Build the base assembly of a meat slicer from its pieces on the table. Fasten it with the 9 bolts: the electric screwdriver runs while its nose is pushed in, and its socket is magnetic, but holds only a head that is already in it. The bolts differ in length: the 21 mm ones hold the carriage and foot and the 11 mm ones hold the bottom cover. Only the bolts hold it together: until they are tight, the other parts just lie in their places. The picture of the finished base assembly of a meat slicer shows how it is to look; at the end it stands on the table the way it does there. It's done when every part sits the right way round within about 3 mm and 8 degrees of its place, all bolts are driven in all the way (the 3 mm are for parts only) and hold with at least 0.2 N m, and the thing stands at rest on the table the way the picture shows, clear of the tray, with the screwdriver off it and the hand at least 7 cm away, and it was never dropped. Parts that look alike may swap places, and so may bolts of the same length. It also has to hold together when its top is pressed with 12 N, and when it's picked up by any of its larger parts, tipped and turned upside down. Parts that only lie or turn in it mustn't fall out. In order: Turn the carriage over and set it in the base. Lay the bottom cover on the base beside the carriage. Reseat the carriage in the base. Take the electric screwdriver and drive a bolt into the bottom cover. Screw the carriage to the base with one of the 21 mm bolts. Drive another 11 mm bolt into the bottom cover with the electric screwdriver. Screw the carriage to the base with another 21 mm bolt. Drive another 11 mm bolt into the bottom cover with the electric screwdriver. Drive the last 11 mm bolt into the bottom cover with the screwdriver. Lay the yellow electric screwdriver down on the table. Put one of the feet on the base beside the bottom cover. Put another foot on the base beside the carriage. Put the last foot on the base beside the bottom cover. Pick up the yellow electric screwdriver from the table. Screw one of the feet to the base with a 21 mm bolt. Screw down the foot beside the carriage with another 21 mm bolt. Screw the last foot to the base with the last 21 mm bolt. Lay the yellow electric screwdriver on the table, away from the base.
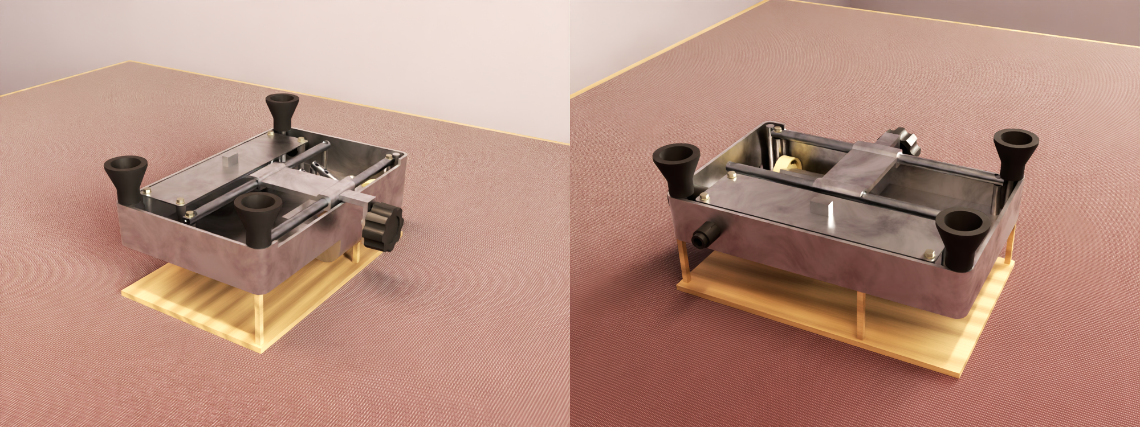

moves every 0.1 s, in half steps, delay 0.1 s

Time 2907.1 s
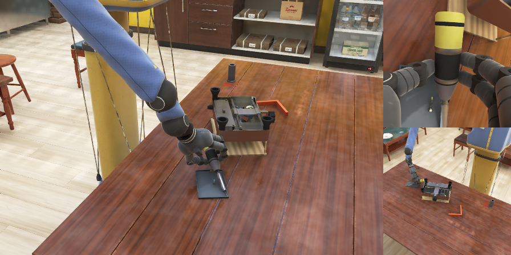C529 R517674512544576549586448503031t500473676i515526678m485526678e409522494

hold
R500496502
hold
hold
hold
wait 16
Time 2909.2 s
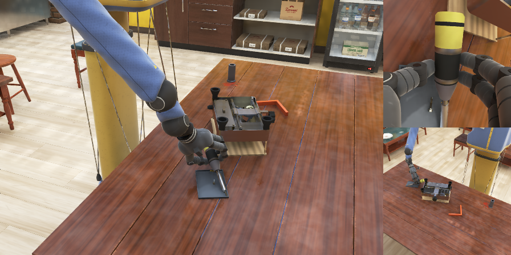C529 R517674512544576548586448503031t500473676i515526678m485526678e409522494

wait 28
R498496504498500498500
R498498504496500498500
R498500502496500498500
R498498502496500498500
R498498504496500500500
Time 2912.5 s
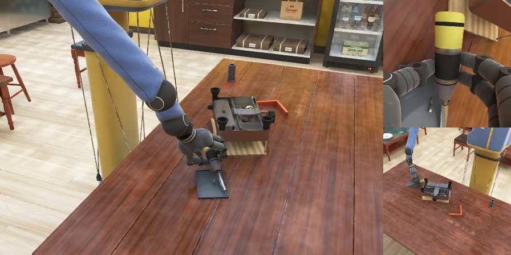C529 R517675512545576547585447505031t500473676i515526678m485526678e408522494

R498498502496500500500
hold
hold
hold
hold
hold
hold
hold
hold
hold
Rm500485495
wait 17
Rt500522491
hold
hold
hold
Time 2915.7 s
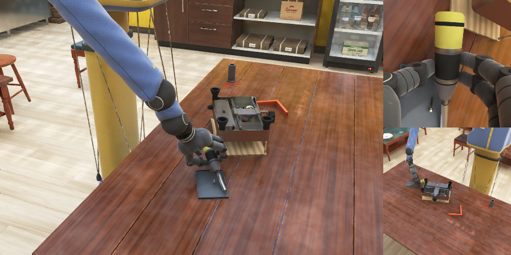C529 R517675512545577545585447506030t500473676i515526678m485526678e408522494

hold
hold
Ri500483494
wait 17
R500500504494500504500
R500506508486496508500
R502502506486494514500
R502496504490494516500
